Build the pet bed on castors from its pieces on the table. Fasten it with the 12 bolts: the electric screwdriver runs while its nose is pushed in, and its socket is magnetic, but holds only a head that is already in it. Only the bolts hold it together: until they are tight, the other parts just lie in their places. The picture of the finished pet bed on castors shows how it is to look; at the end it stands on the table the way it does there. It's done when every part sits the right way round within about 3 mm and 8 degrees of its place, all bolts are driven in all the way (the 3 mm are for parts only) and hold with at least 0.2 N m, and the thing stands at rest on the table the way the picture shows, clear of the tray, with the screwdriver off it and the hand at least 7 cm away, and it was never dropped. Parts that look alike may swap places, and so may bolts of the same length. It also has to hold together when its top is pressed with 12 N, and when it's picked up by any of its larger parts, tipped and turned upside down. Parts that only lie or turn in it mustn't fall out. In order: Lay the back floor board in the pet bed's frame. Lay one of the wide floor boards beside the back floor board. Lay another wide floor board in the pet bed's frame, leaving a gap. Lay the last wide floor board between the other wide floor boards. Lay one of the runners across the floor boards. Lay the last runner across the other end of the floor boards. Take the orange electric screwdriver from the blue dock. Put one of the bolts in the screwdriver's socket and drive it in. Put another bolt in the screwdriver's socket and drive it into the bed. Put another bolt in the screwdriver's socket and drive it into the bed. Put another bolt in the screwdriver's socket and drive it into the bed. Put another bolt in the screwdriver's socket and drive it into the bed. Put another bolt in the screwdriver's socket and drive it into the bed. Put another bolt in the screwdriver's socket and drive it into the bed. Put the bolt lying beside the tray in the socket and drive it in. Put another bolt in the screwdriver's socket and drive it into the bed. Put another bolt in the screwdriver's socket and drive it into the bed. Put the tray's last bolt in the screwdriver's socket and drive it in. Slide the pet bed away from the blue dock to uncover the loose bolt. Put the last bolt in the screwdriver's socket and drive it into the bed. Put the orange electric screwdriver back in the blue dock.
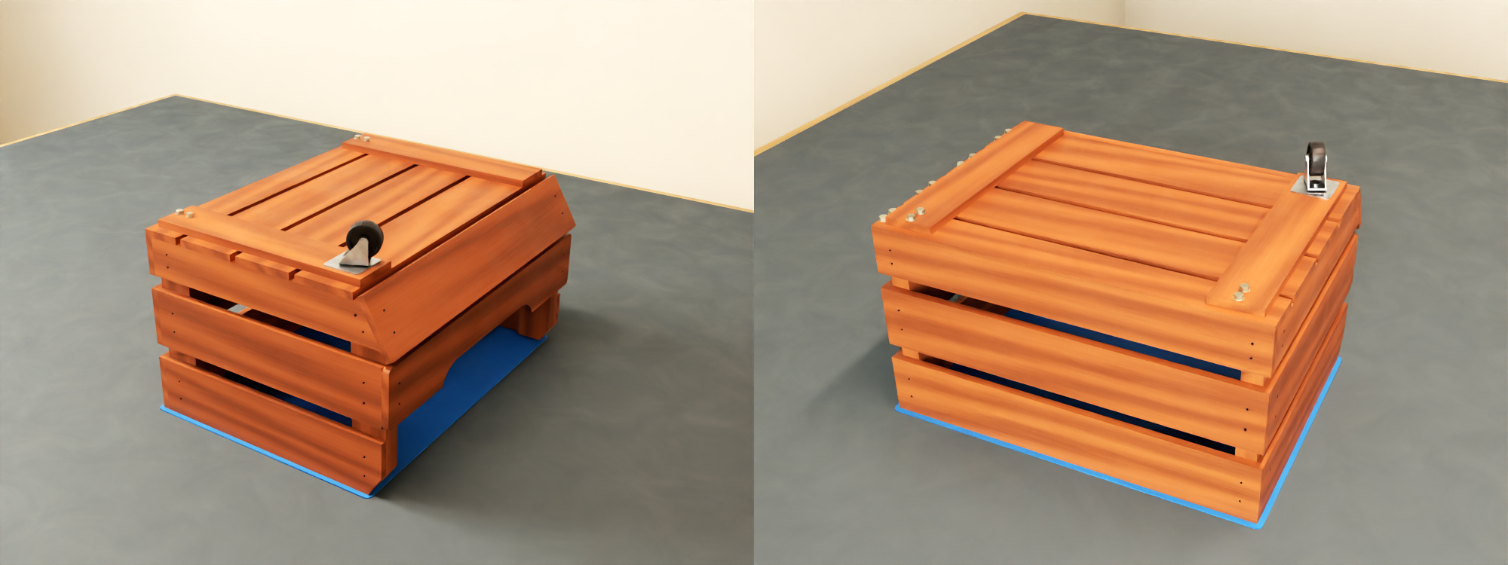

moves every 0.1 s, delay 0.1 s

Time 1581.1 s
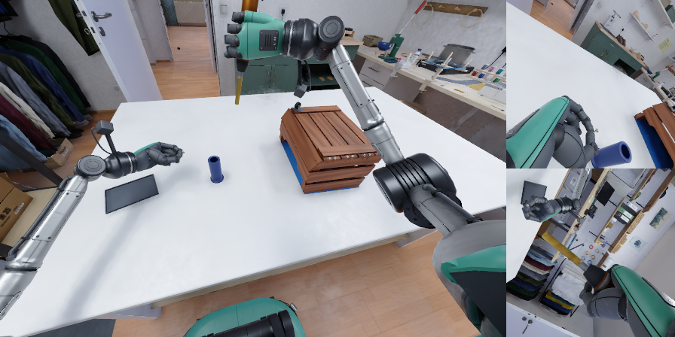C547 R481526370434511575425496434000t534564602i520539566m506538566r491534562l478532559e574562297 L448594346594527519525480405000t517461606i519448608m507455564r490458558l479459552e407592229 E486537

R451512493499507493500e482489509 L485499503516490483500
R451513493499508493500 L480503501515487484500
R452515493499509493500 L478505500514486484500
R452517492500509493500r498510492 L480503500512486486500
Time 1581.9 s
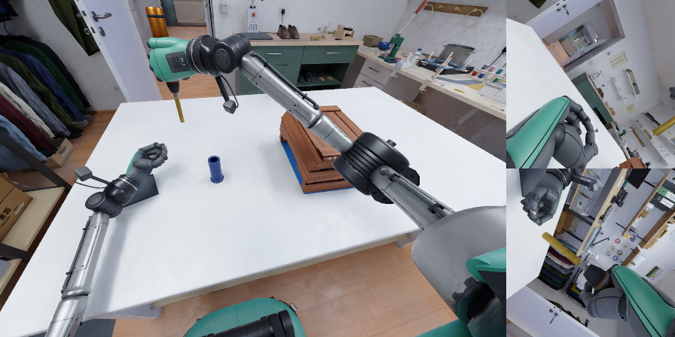C547 R442542365459519589410511457000t534564602i520539566m506538566r490534562l478532559e551560301 L435592348586482547548499412000t517461606i519448608m507455564r490458558l479459552e427603223 E486537

R469525492505514500500 L500491499
R478520493504510500500 Le494499498
R489512496503506499500
R496506498 L501499500
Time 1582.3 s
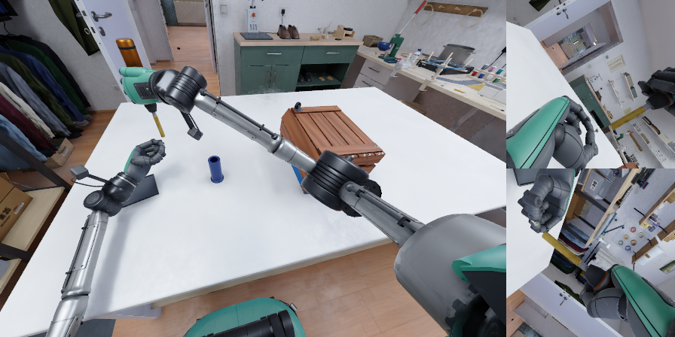C547 R431551363475513596405514474000t534564602i520539566m506538566r490534562l478532559e540567297 L435589348586480547548499412000t517461606i519448608m507455564r490458558l479459552e426603223 E486537

Rr499510492
hold
R500499499
L500499499
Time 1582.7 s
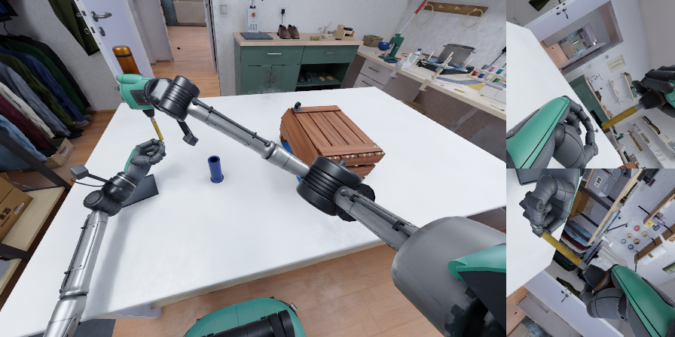C547 R431552363477512596404515475000t534564602i520539566m506538566r490534562l478532559e539567296 L435589348586480547548500412000t517461606i519448608m507455564r490458558l479459552e426603223 E486537

hold
hold
hold
hold
L500499500
hold
hold
hold
hold
Rr499510493
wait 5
Rm499509492
hold
hold
hold
Ri501508491
Lt501497499
Rm500510493
Rr499510492
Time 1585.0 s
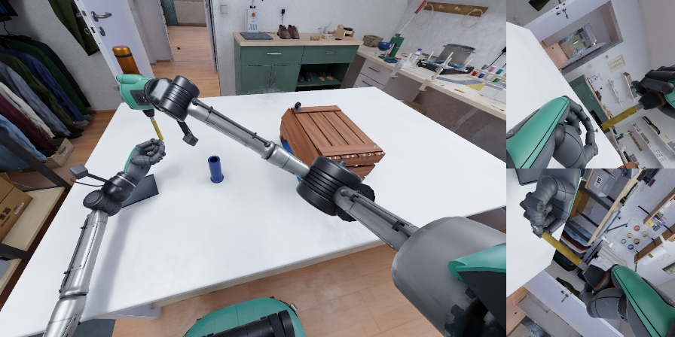C547 R431552363477512596404515475000t534564602i520539566m505537566r491534562l478532559e539568296 L435589348586480547548500412000t517461606i519448608m507455564r490458558l479459552e426602223 E486537

hold
Rl501508489
hold
hold
hold
hold
hold
hold
hold
hold
Rl500507490
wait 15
Lt501496498i501504498r499499499
L501498499499500498500i501504497m500500499l500499499
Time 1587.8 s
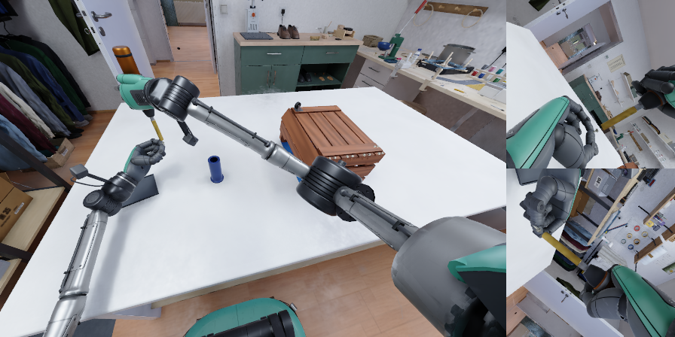C547 R431552363477512596404515475000t534564602i520539566m505538566r491534562l478532559e539568296 L435589348586480547548500412000t517461606i519448608m507455564r490458558l479459552e426602223 E486537

L501496499499500497500t501495497i501505497
L500496499499500496500r500499499
L500497500500500496500
Ri500508490 L500498500501500497500m500499499
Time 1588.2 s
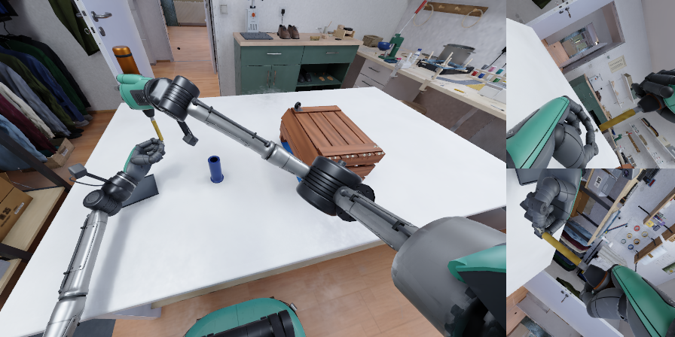C547 R431552363477512596404515475000t534564602i520539566m505538566r491534562l478532559e539568296 L435587348585477547548496412000t517461606i519448608m507455564r490457556l478458551e426603223 E486537

L501498500501500498500r500500499
Rl500507489
hold
hold
Rm500510493
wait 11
Rl501507489
hold
hold
hold
hold
Rm500509492
hold
hold
Ri501508491
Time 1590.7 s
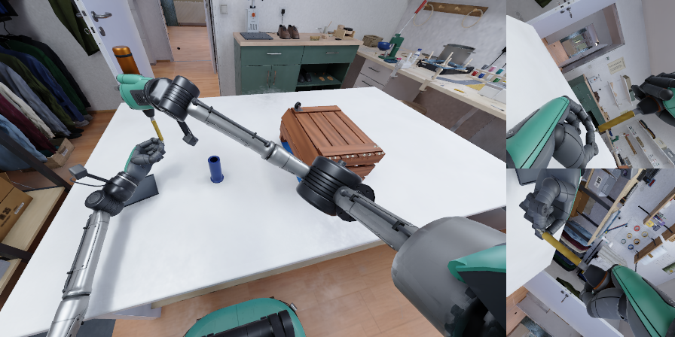C547 R431552363477512596404515475000t534564602i520539566m506537566r491534562l478532559e539568296 L435587348585475547548496412000t517461606i519448608m507454563r490457556l478458551e427603223 E486537

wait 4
L500499499
Rm499510493
L500498499
hold
L500498500
hold
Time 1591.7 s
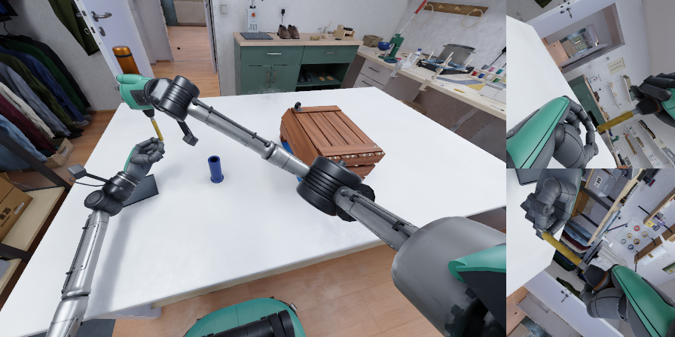C547 R431552363477512596404515475000t534564602i520539566m505537566r491534562l478532559e539568296 L435586348585475547548496412000t517461606i519448608m507454563r490457556l478458551e427603223 E486537

hold
Rl500507490
Rm500510493
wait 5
L501499499
hold
L501498500
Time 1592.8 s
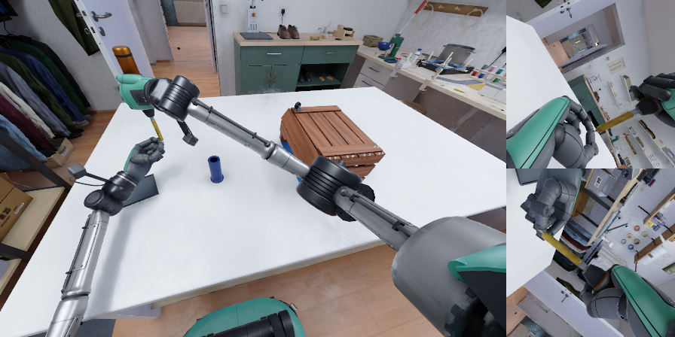C547 R431552363477512596404515475000t534564602i520539566m505538566r491534562l478532559e539568296 L435586348585475547548496412000t517461606i519448608m507454563r490457556l478458551e427603223 E486537

hold
hold
L500499499
R500499499499500501500
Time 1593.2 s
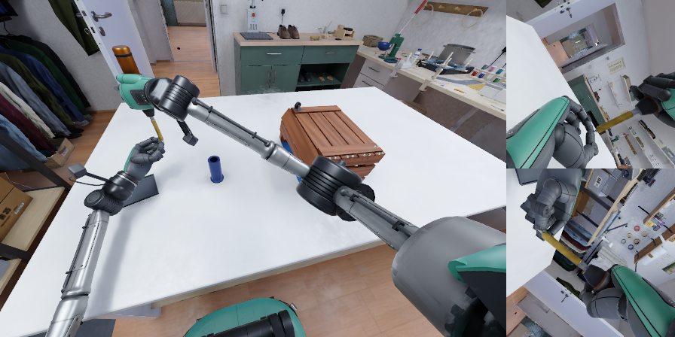C547 R431552363476512596404515475000t534564602i520539566m505538566r491534562l478532559e539567296 L435586348585475547548496412000t517461606i519448608m507454563r490457556l478458551e427603223 E486537

hold
Ri500508491
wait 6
Rl501507489
L500498500
hold
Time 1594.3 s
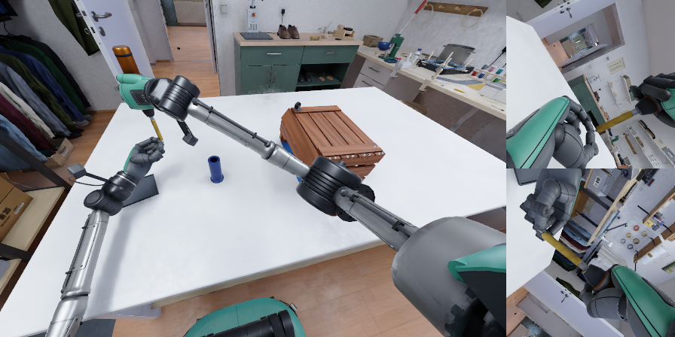C547 R431552363476512596404514475000t534564602i520539566m505538566r491534562l478532559e539568296 L435586348585475547548496412000t517461606i519448608m507454563r490457556l478458551e427603223 E486537

hold
Rl500507489
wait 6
L501498499
hold
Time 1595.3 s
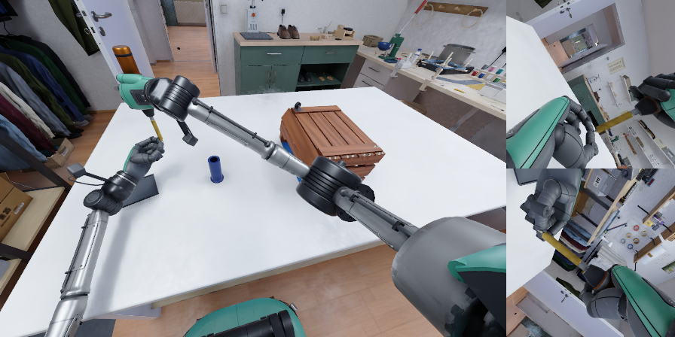C547 R431552363476512596404514475000t534564602i520539566m505538566r491534562l478532559e539568296 L435586348585475547548496412000t517461606i519448608m507454563r490457556l478458551e427603223 E486537

Rr498510493 L501497499
Ri501507490m500509492
hold
L500498500
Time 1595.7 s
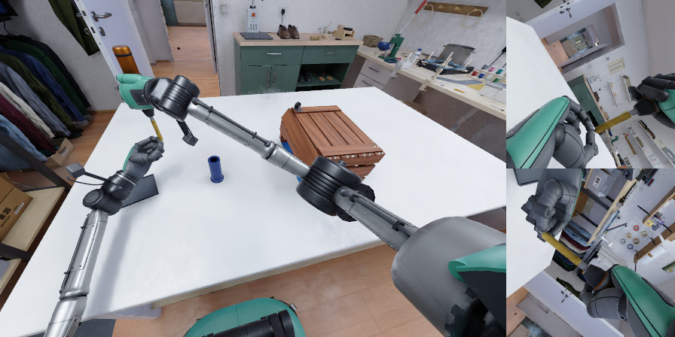C547 R431552363476512596404514475000t534564602i520539566m506537566r490534562l478532559e539568296 L435585348585475547548496412000t517461606i519448608m507454563r490457556l478458551e426603223 E486537

hold
Rr499510493
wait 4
Rm499510493r499510492
Lt502490495i502509495m500501501r500500501
L501497499499500501500t503484490i503514490l500501501
Ri500508491 L501496498t504482488i504516488
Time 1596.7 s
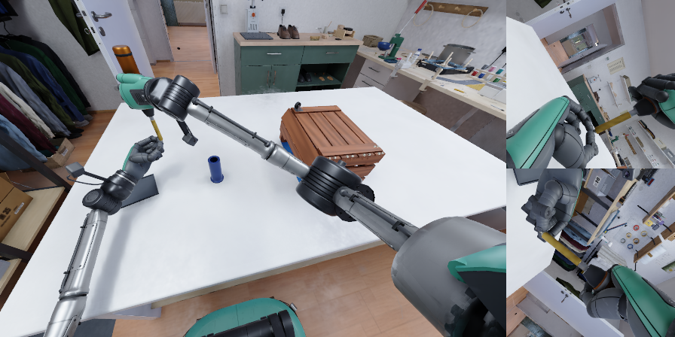C547 R431552363476512596404514475000t534564602i520539566m505537566r490534562l478532559e539568296 L435585348585475547548496412000t517461606i519448608m507455563r490457556l478458551e426603222 E486537

L501494498500500501500l500500499
Rm500510493l501507489 L500494499500500501500m500500499r500500499
L500494500
Ri501508491 L500494500500500501500
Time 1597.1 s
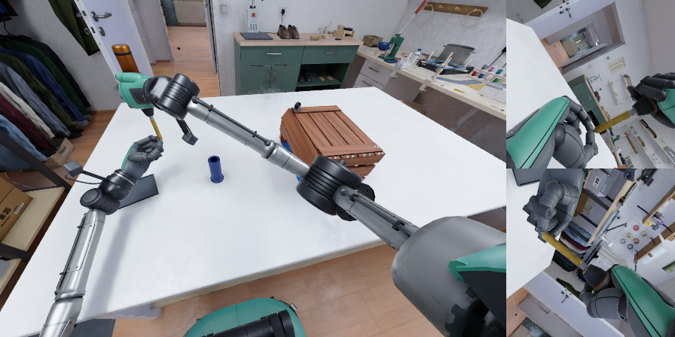C547 R431551363476513596404514474000t534564602i520539566m505538566r490534562l478532559e539567296 L435584348585476547548496412000t517460606i519448608m507455563r490457556l478458551e424602222 E486537

hold
L501496499
hold
hold
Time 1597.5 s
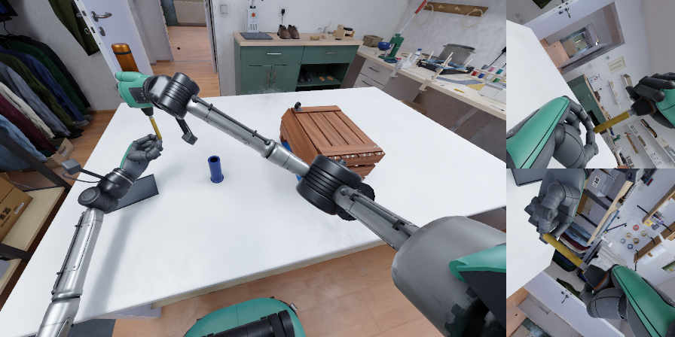C547 R431551363476513596404514474000t534564602i520539566m505538566r490534562l478532559e539567296 L435583348585477547548496412000t517460606i519448608m507455563r490457556l478458550e424602222 E486537

Lt503482488
Rr500510492
hold
hold
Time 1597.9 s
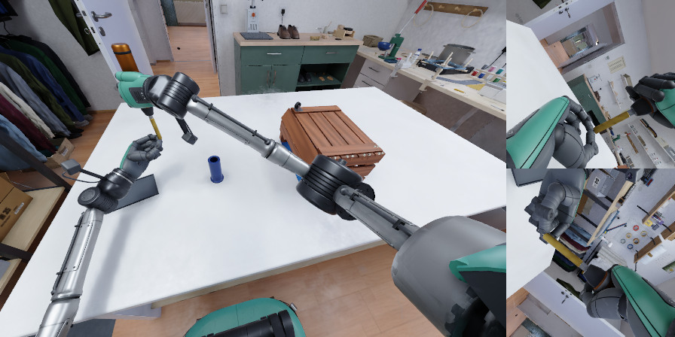C547 R431551363476513596404514474000t534564602i520539566m505538566r491534562l478532559e539567297 L435583348585477547548496412000t517460606i519448608m507455563r490457556l478458550e424602222 E486537

Li504517488
hold
hold
Rr499510493
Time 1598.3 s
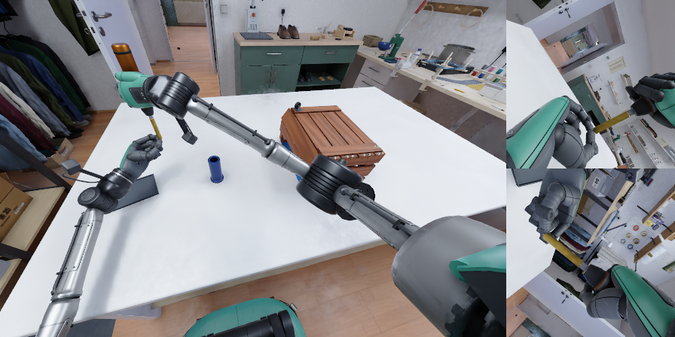C547 R431551363476513596404514474000t534564602i520539566m505538566r491534562l478532559e539567297 L435583348585477547548496412000t517460606i519448608m507455563r490457556l478458550e424602222 E486537

hold
L501499500
L501501500
Rr498510492 L501504501500500499500t502488493i502511493
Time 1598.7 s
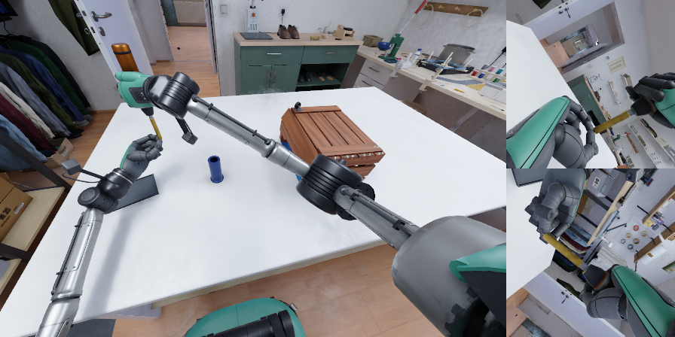C547 R431551363476513596404514474000t534564602i520539566m505538566r491534562l478532559e539567297 L435583348585477547548496412000t517460606i519449608m507455563r490457556l478458550e424602222 E486537

L500504501501500498500t500498499i500502499
L500504501t500501500i500499500
L501503501t500502500i500498500
Rl500507489 L501503501t500503500i500497500
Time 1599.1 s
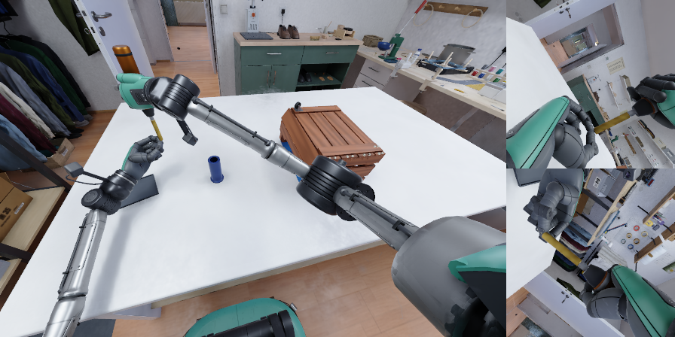C547 R431552363476513596404514475000t534564602i520539566m505538566r490534562l478532559e539568296 L435585348585475547547496412000t517461607i519448608m507455563r490457556l478458550e426603223 E486537

R500498499500500500500 L500503500499500501500t500503500i499497500
L500504499499500503500t500504500i499494500m500501503r500501502l500501502
Rm500510492r499510492 L500506499499500504500m500501507r500503504l500501503
L500506499500500503500t500501500m499501509r500502506l501502506
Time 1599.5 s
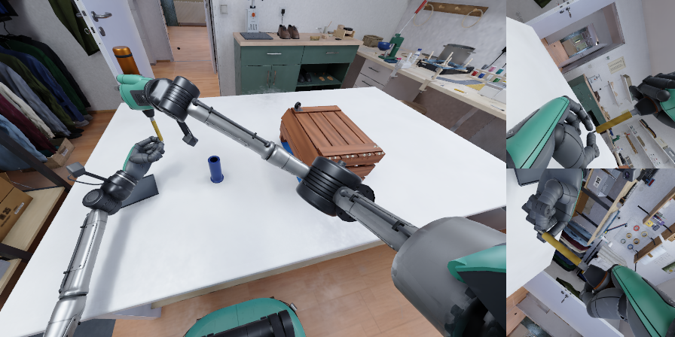C547 R431552363476512596404515475000t534564602i520539566m505538566r490534562l478532559e539568296 L435586348585477547547497412000t517465607i518443608m507456564r490458557l478459551e426603223 E486537

L499506500501500503500i500499500r500501504l501500504
L499505500501500503500t500499500m500500502r500500502l500500502
Lm500500502r500500502l500500502
Lm500500502
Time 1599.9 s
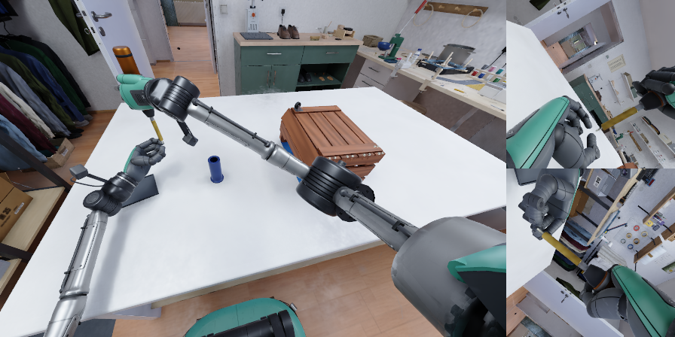C547 R431552363476512596404515475000t534564602i520539566m506537566r491534562l478532559e539568296 L435589348586480547548499412001t517465607i518441608m506457571r490460562l478460556e426603223 E486537

Lr500500502
Lm500499502r500500502l500500502
Lr500500502
Rm500510493 Lr500500502
Ri500508491 Ll501501501
Rl501507489
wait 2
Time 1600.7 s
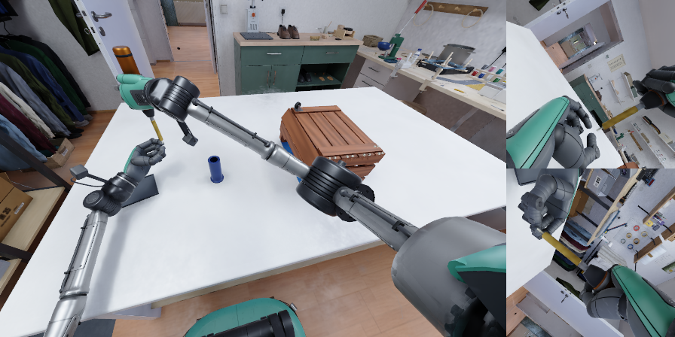C547 R431552363476512596404515475000t534564602i520539566m506538566r491534562l478532559e539568296 L435589348586481547548499412001t517465607i518441608m506456574r490460566l479461560e426603223 E486537

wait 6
Rl500507489
hold
hold
hold
hold
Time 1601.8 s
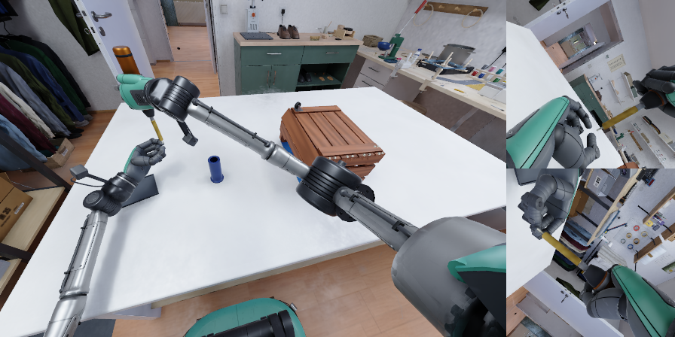C547 R431552363476512596404515475000t534564602i520539566m506538566r491534562l478532559e539568296 L435589348586481547548499412001t517465607i518441608m506456574r490460566l479461560e426603223 E486537

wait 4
Ri501507491
hold
hold
hold
Rm499509492r500510493
hold
hold
Rr499510492
hold
hold
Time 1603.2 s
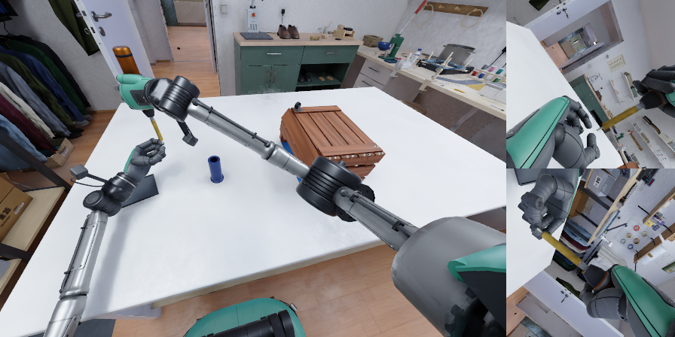C547 R431552363476512596404515475000t534564602i520539566m505538566r491534562l478532559e539568296 L435589348586481547548499412001t517465607i518441608m506456574r490460566l479461560e426603223 E486537

Rm500510493
hold
Rr498510492
hold
hold
hold
Rl501507489
hold
hold
hold
hold
hold
Ri500508490
hold
Rl500507489
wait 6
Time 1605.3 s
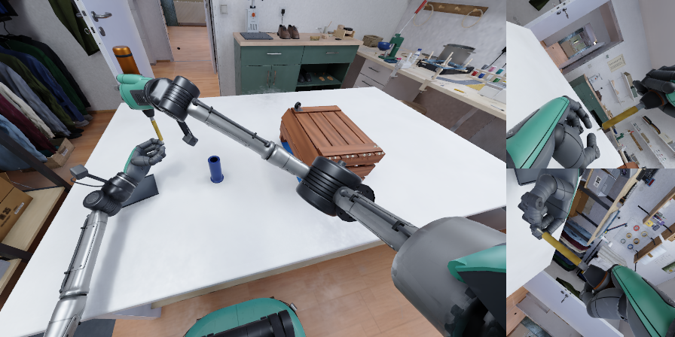C547 R431552363476512596404515475000t534564602i520539566m505538566r490534562l478532559e539568296 L435589348586481547548499412001t517465607i518441608m506456574r490460566l479461560e426603223 E486537

hold
Rr499510493
R501497499 L501500499
R501495500 L501502499
R505491501 L500504500
R514488504499501500500 L500507500
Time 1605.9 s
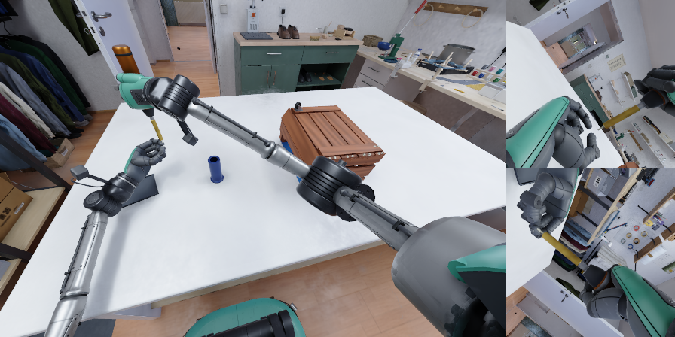C547 R431551363476512596404515475000t534564602i520539566m505538566r491534562l478532559e540567297 L435590348586481547548499412001t517465607i518441608m506456574r490460566l479461560e427603223 E486537

R525485508499503500500e515500503 L500507500
R536484512499504500500 L500506499e498500499
R543484514499504500500r499510492 L500503499
R546484515500504500500
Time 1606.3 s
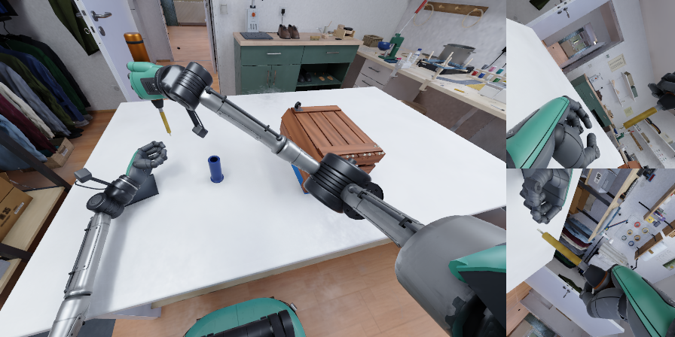C547 R443545367480512597403514478000t534564602i520539566m505538566r491534562l478532559e548566298 L435592348586480547548499412001t517465607i518441608m506456574r490460566l479461560e427603223 E486537

R547485515500505500500
R547485515499505500500
R547485515499505500500
R547485516499505500500
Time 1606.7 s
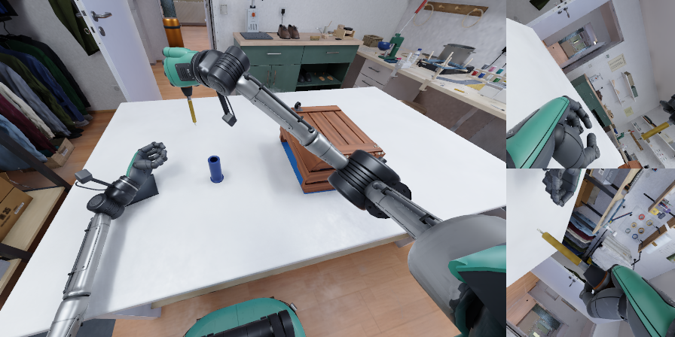C547 R462540373486512598402514484000t534564602i520539566m505538566r491534562l478532559e562565299 L435593348586481547548499412001t517465607i518441608m506456574r490460566l479461560e427603223 E486537

R547487516499505499500
R547489516500505499500
R547491516500505500500
R547495516499505500500
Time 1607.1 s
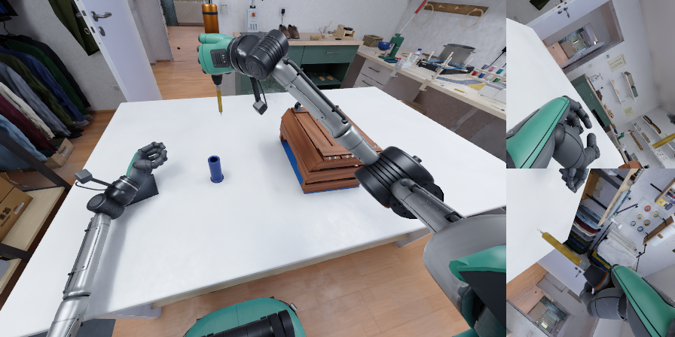C547 R482535380493512599402515491000t534564602i520539566m505538566r491534562l478532559e574562297 L435593348586481547548499412001t517465607i518441608m506456574r490460566l479461560e427603223 E486537

R548495516499504500500
R548497517499504500500
R549497517499505500500
R549497516499505500500
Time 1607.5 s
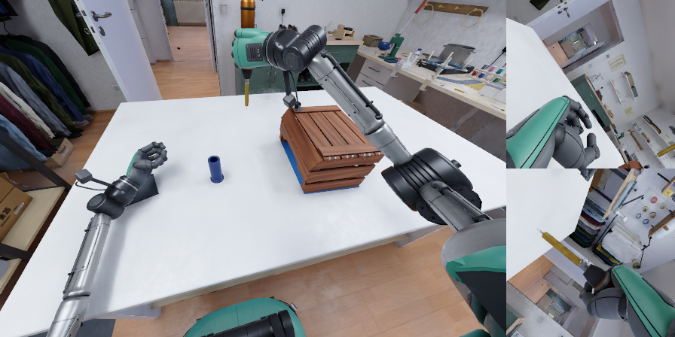C547 R502534387499512599401515497000t534564602i520539566m505538566r491534562l478532559e586560294 L435593348586481547548499412001t517465607i518441608m506456574r490460566l479461560e427603223 E486537

R549496516500505500500
R549496517500505500500
R549496517499505500500
R548497516499505500500i501507491
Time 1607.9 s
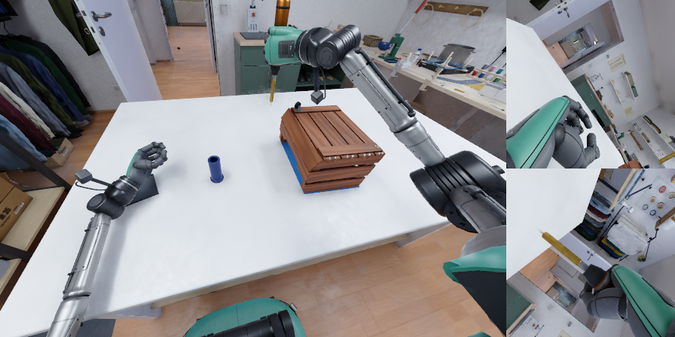C547 R523533394506512599401514504000t534564602i520539566m505538566r491534562l478532559e595556289 L435593348586481547548499412001t517465607i518441608m506456574r490460566l479461560e427603223 E486537

R548498515499505500500
R548500515499505500500
R548502516500505500500l501507489
R547505516500505500500
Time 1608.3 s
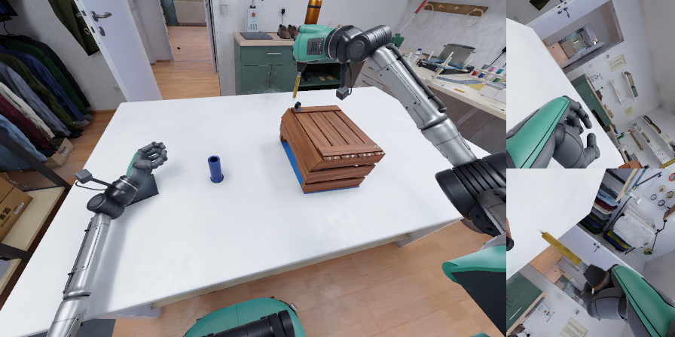C547 R544533401513513598402514511000t534564602i520539566m505538566r491534562l478532559e601554285 L435593348586481547548499412001t517465607i518441608m506456574r490460566l479461560e427603223 E486537

R547508516499505500500 L500500500
R547509515499505500500
R546509515500504500500
R547509515500504500500
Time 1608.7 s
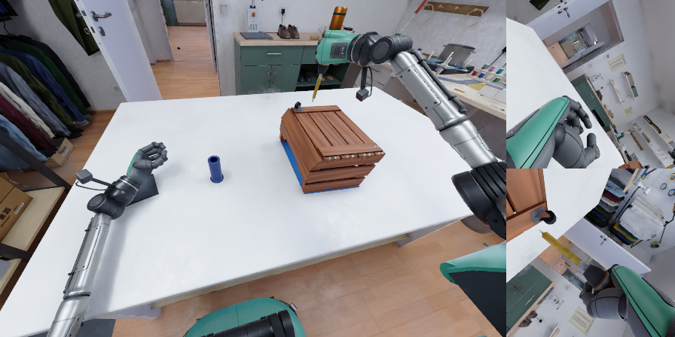C547 R564536408519512597403514517000t534564602i520539566m505538566r491534562l478532559e604553283 L435593348586481547548499412001t517465607i518441608m506456574r490460566l479461560e427603223 E486537

R547510515499505500500
R546510515499505500500
R541509514500504500500
R533508510500503500500l500507489
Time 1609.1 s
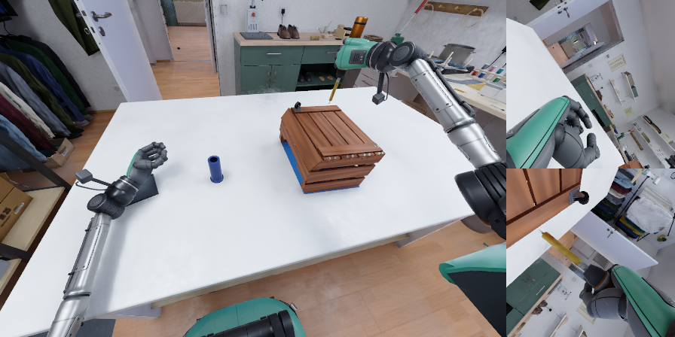C547 R584541414525512596404514523000t534564602i520539566m505538566r491534562l478532559e603553284 L435593348586481547548499412001t517465607i518441608m506456574r490460566l479461560e427603223 E486537

R521507506499503500500
R510505503
hold
R500500499
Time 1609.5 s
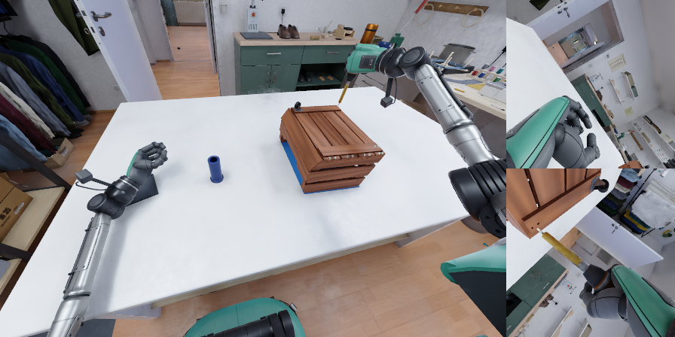C547 R591544417528512595405514526000t534564602i520539566m505538566r491534562l478532559e601553285 L435593348586481547548499412001t517465607i518441608m506456574r490460566l479461560e426603223 E486537

hold
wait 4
Ri500508491
hold
hold
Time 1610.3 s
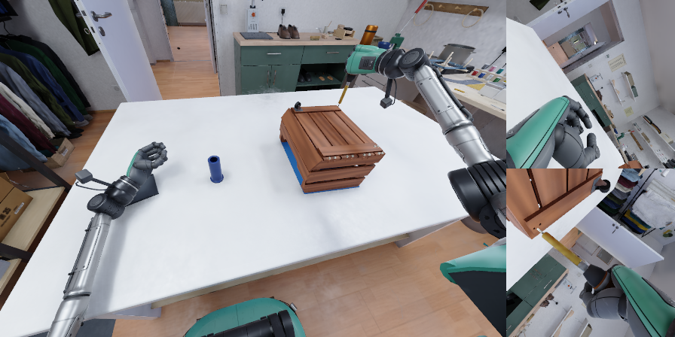C547 R591544417528512595405515526000t534564602i520539566m505538566r491534562l478532559e602553285 L435593348586481547548499412001t517465607i518441608m506456574r490460566l479461560e427603223 E486537

hold
hold
hold
hold
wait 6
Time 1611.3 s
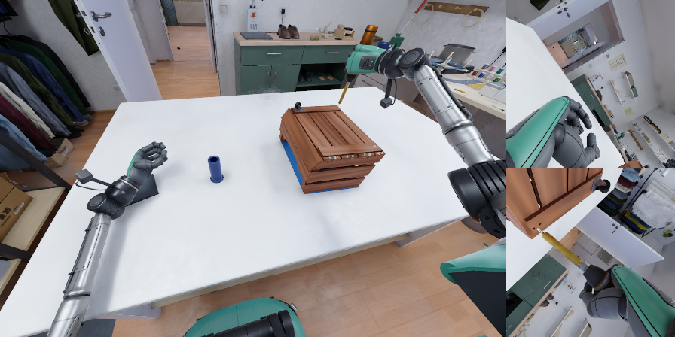C547 R591544417528512595405515526000t534564602i520539566m505538566r491534562l478532559e602553285 L435593348586481547548499412001t517465607i518441608m506456574r490460566l479461560e427603223 E486537

hold
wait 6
R500499500i501507490
R500500501500499501500
R500501501
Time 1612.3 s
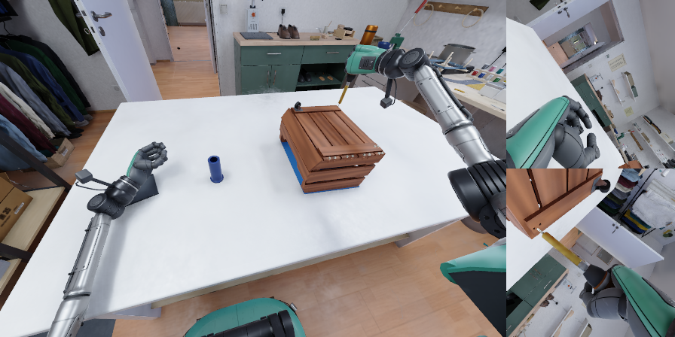C547 R591544417528512595405515526000t534564602i520539566m505538566r491534562l478532559e601553285 L435593348586481547548499412001t517465607i518441608m506456574r490460566l479461560e427603223 E486537

R501502500
R501501500
R501501499
R500501499
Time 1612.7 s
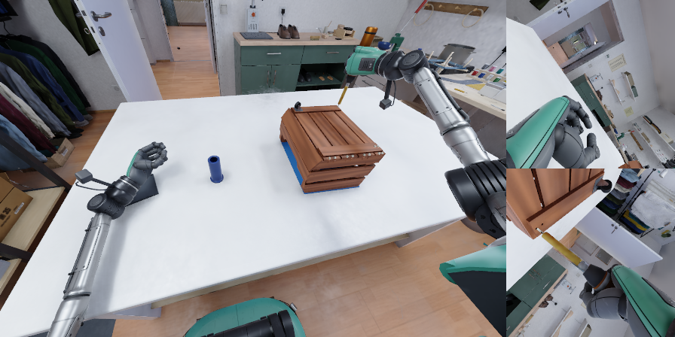C547 R592545418527512595404514526000t534564602i520539566m505538566r491534562l478532559e601554285 L435593348586481547548499412001t517465607i518441608m506456574r490460566l479461560e427603223 E486537

R500502499
hold
Ri500508491
hold
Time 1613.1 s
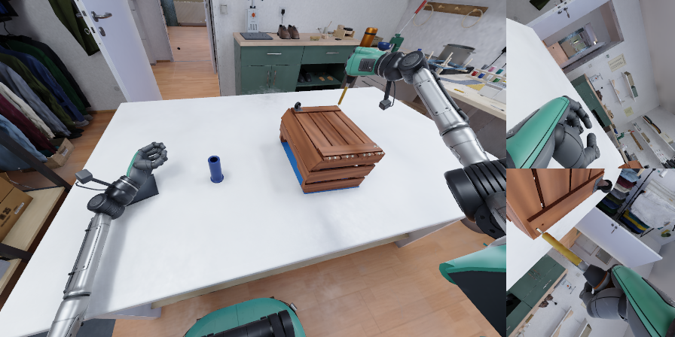C547 R592546418527512595404513526000t534564602i520539566m505538566r491534562l478532559e601554285 L435593348586481547548499412001t517465607i518441608m506456574r490460566l479461560e427603223 E486537

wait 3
Rr498510492
hold
R501501499
R502500499
R502500500l501507489
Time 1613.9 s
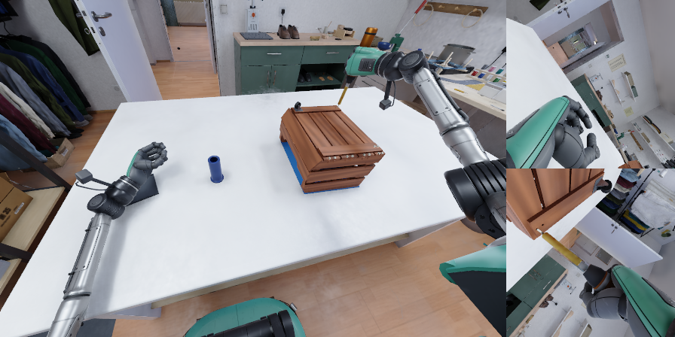C547 R592546418527512595404513526000t534564602i520539566m505538566r490534562l478532559e601554285 L435593348586481547548499412001t517465607i518441608m506456574r490460566l479461560e427603223 E486537

R502500501
R500498501
R499497501
R499498501
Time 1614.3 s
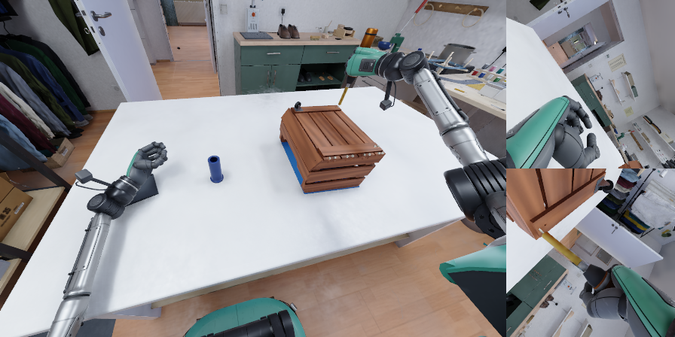C547 R592546418527512595404514526000t534564602i520539566m505538566r490534562l478532559e600554286 L435593348586481547548499412001t517465607i518441608m506456574r490460566l479461560e427603223 E486537

R499498501r499510493
R498499500
R498499499
R498499498
